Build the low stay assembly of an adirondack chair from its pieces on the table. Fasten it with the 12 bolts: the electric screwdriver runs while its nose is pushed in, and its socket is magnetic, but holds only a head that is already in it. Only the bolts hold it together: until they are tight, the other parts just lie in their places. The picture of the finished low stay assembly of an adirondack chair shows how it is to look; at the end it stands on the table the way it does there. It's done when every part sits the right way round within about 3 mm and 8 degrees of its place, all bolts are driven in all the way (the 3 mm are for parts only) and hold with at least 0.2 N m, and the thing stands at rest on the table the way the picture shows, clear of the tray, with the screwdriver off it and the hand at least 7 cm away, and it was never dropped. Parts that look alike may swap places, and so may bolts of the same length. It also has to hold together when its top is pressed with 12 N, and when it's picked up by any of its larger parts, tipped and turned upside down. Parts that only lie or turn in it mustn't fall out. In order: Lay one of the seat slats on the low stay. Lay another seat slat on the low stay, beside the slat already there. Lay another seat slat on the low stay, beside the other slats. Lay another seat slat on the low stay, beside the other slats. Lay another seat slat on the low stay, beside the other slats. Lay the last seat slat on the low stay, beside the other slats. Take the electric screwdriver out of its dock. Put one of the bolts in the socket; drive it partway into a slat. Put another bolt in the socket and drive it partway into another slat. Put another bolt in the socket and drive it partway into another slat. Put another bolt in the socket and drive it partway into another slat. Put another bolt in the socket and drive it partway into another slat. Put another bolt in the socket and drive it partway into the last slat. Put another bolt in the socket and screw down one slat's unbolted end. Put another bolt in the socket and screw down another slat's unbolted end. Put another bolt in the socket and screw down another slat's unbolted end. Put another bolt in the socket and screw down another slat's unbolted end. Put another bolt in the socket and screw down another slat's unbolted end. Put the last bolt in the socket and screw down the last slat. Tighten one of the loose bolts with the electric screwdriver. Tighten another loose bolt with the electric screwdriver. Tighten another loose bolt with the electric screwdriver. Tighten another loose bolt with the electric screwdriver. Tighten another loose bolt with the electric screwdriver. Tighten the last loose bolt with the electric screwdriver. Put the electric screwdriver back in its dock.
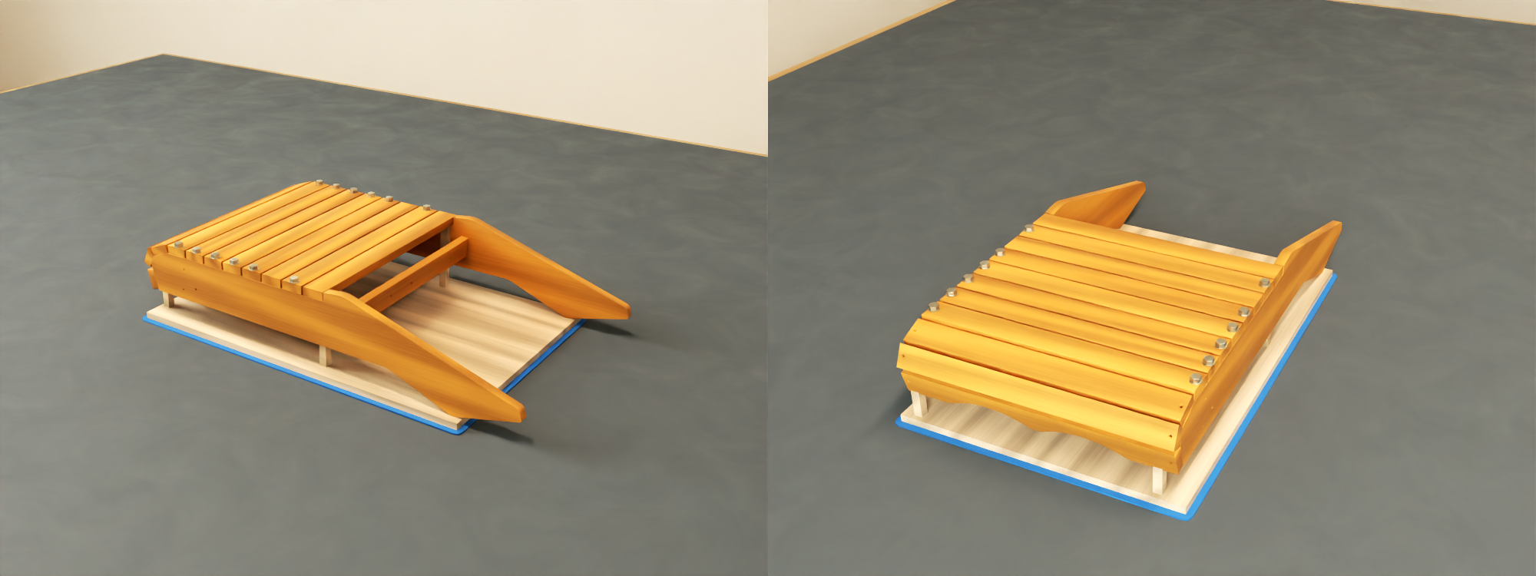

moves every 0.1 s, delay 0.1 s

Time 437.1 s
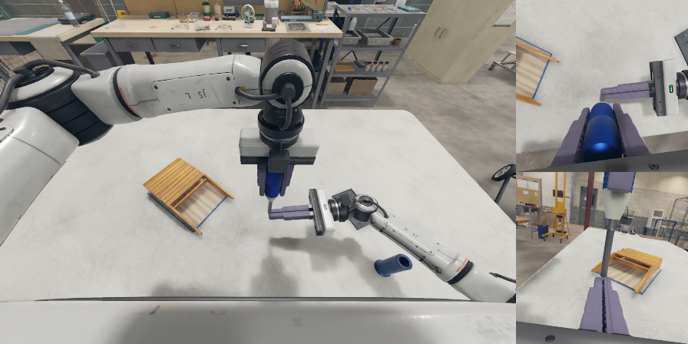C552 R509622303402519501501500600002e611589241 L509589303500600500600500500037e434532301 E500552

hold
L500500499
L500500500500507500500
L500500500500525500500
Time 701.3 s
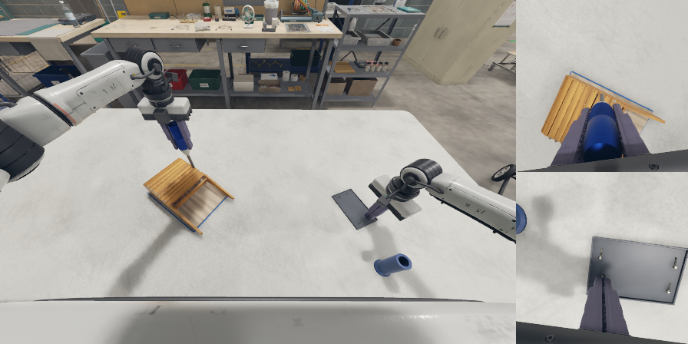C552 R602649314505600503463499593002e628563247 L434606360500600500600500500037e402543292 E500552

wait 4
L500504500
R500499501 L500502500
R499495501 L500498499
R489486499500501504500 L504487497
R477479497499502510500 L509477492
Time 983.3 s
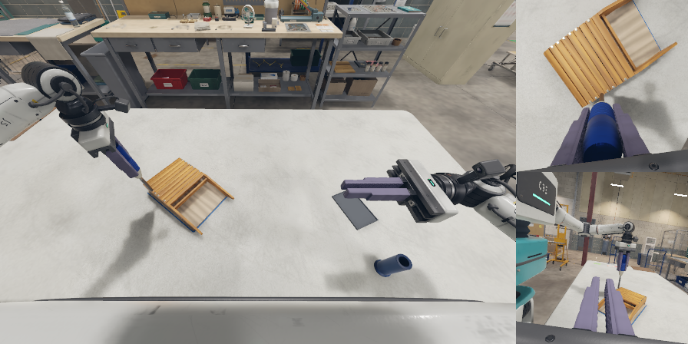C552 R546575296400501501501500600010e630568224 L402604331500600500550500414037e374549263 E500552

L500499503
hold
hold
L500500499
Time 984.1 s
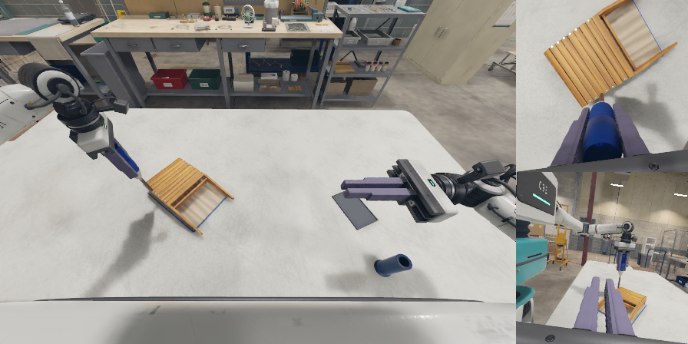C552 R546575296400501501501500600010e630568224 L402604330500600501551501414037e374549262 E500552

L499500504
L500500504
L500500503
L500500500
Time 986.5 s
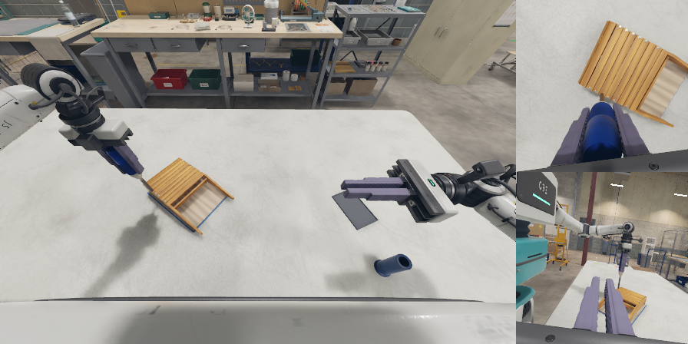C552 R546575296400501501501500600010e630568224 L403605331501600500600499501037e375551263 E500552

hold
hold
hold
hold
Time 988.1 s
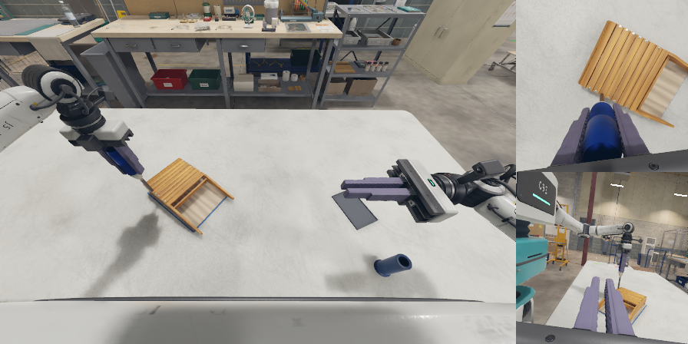C552 R546575296400501501501500600010e630568224 L403605332501600500600499501037e375551263 E500552

L500504500
hold
hold
hold
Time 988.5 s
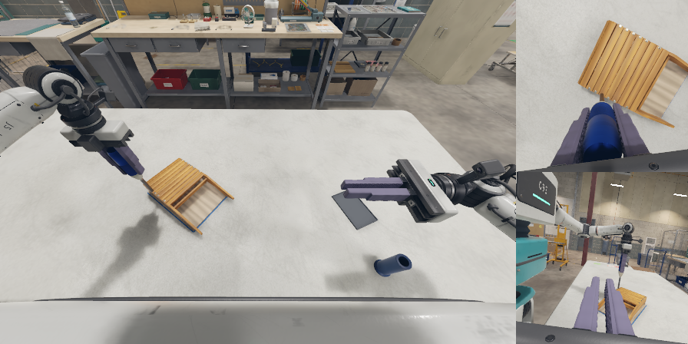C552 R546575296400501501501500600010e630568224 L403606332501600500600499501037e375551263 E500552

L500504500
hold
hold
hold
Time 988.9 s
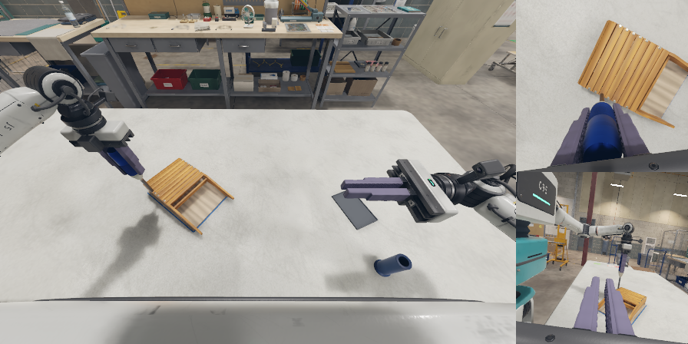C552 R546575296400501501501500600010e630568224 L403606332501600500600499501037e375552263 E500552

hold
L500504500
hold
hold
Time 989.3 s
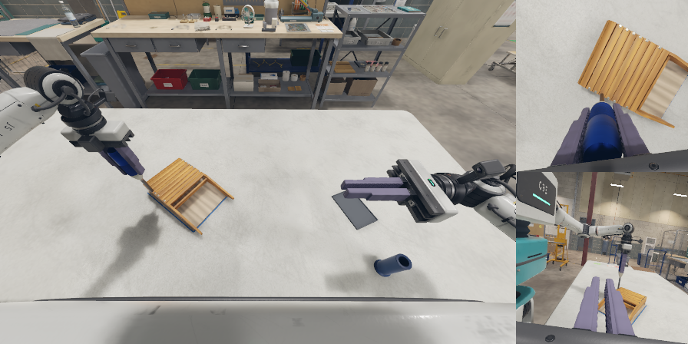C552 R546575296400501501501500600010e629568224 L403606332501600500600499501037e375552263 E500552

hold
hold
L500504500
hold
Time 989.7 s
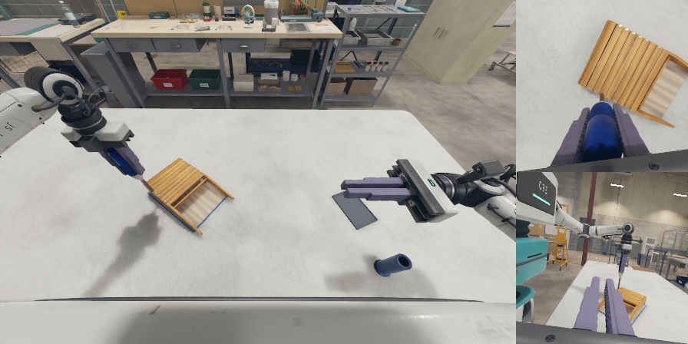C552 R546575296400501501501500600010e630568224 L403606332501600500600499501037e375552263 E500552

hold
hold
L500504500
hold
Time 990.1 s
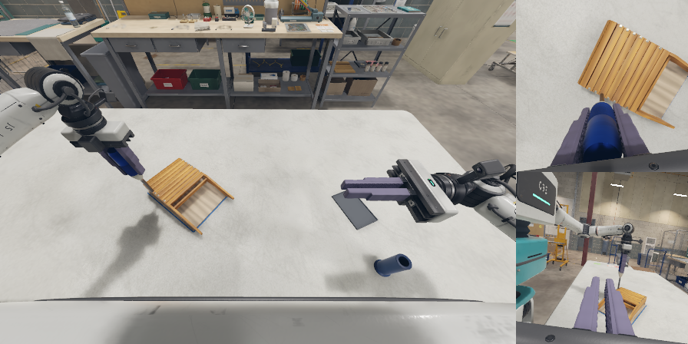C552 R546575296400501501501500600010e630568224 L403606332501600500600499502037e375552263 E500552

hold
hold
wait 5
Le501506499
hold
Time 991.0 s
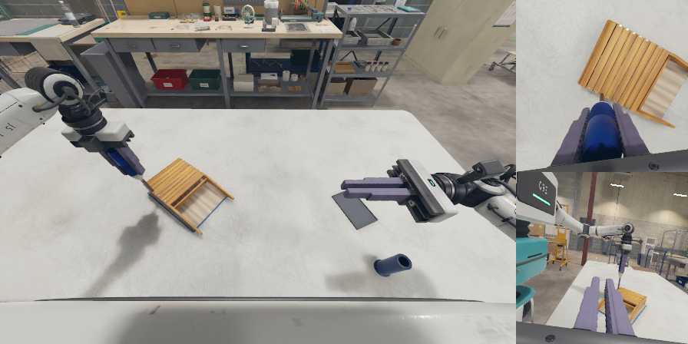C552 R546575296400501501501500600010e630568224 L403606332501600500600499501037e375552263 E500552

hold
hold
L500504500
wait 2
L500501500
L500495500
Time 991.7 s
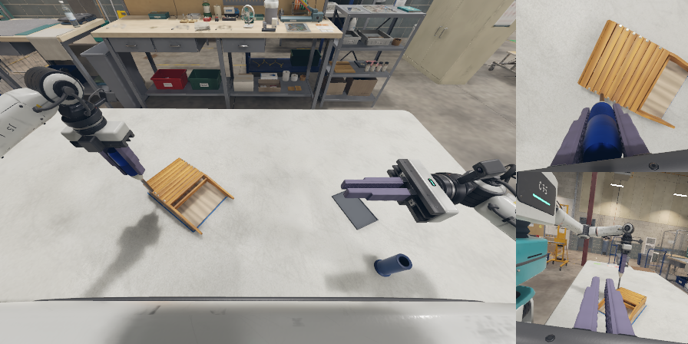C552 R546574296400501501501500600010e630568224 L403606332501600500600499501037e375553263 E500552

L501480499
L502465497e498485503
L507462492e496481501
L510475488e495484497
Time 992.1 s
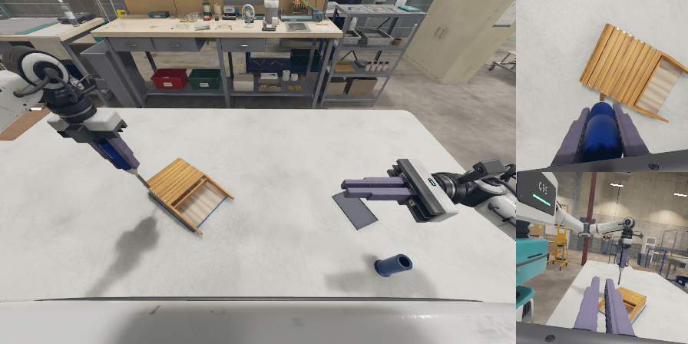C552 R546574296400501501501500600010e630568224 L403596330501600500600499501037e375550263 E500552

L507498490e495491494
L504517495
L502520497
L501513498
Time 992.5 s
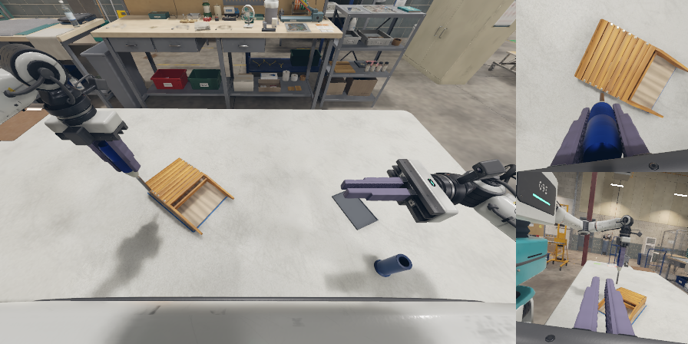C552 R546575296400501501501500600010e630568224 L406598327501600500600499501037e373546261 E500552

L501506499
L501503500
hold
hold
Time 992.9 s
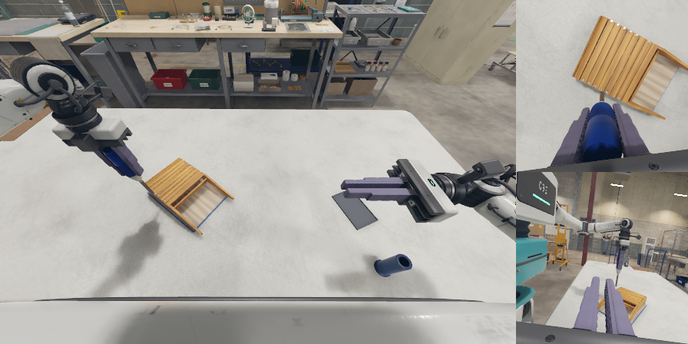C552 R546575296400501501501500600010e630568224 L407601326501600500600499501037e372547260 E500552

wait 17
L500499501
L499501504
L499503506
L500504506
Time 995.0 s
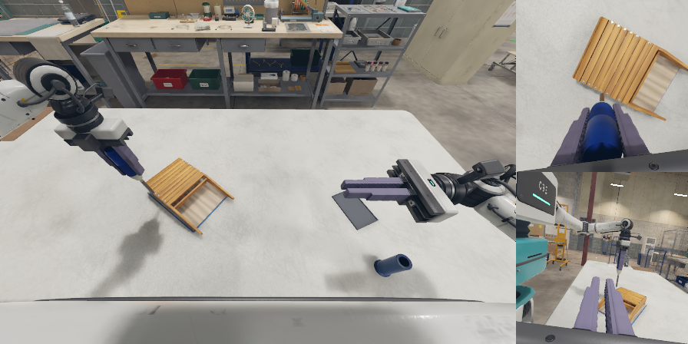C552 R546575296400501501501500600010e630568224 L406601328501600500600499501037e373548261 E500552

L500504504
L500503501
L500502500
L500501500
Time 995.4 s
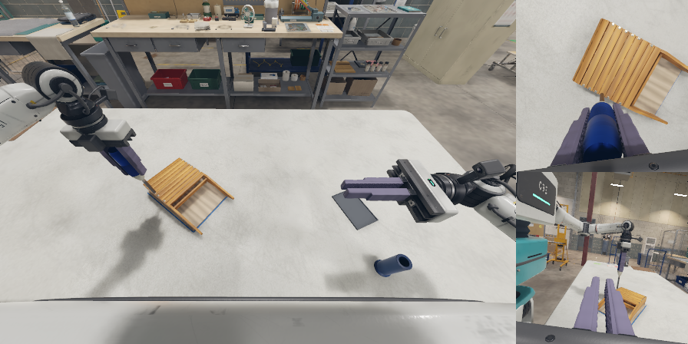C552 R546575296400501501501500600010e630568224 L406604329501600500600499501037e374548262 E500552

L500500500
L500500500
hold
hold
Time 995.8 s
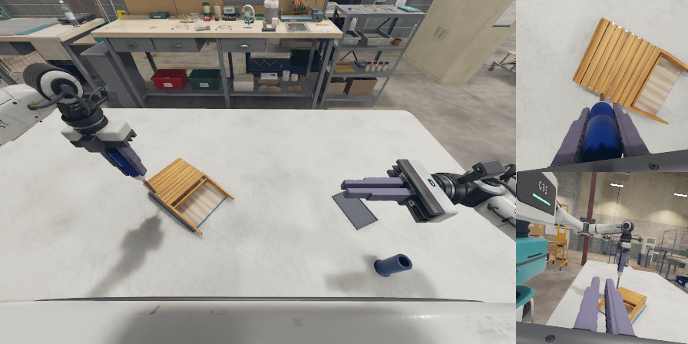C552 R546575296400501501501500600010e630568224 L406604329501600500600499501037e374549262 E500552

hold
hold
hold
hold
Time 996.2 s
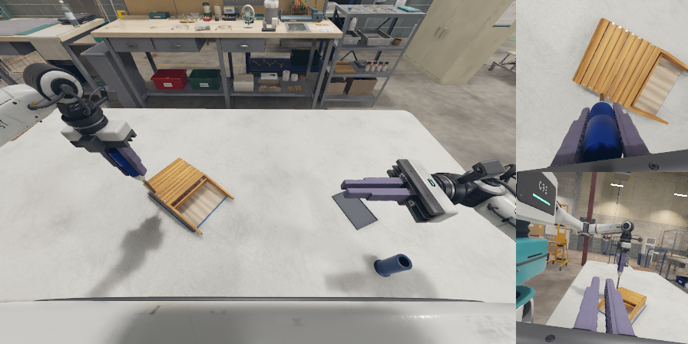C552 R546575296400501501501500600010e630568224 L406604329501600500600499501037e374549262 E500552

hold
hold
hold
hold
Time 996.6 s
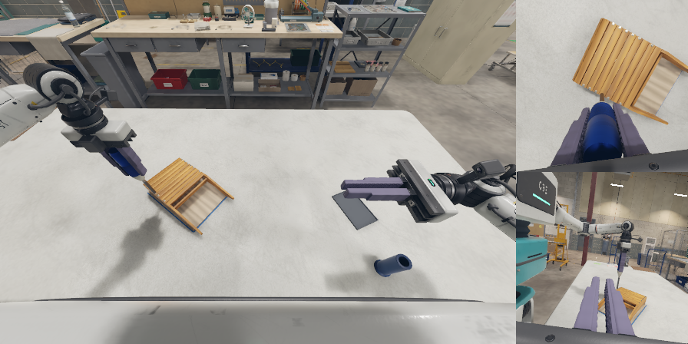C552 R546575296400501501501500600010e630568224 L406604329501600500600499501037e374549262 E500552

hold
hold
hold
hold
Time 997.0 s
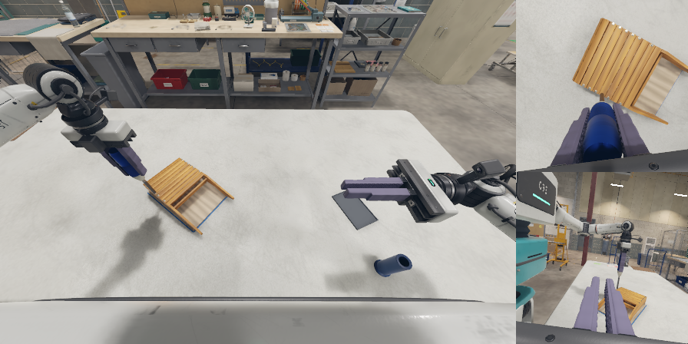C552 R546575296400501501501500600010e630568224 L406604329501600500600499501037e374549262 E500552

hold
hold
hold
hold
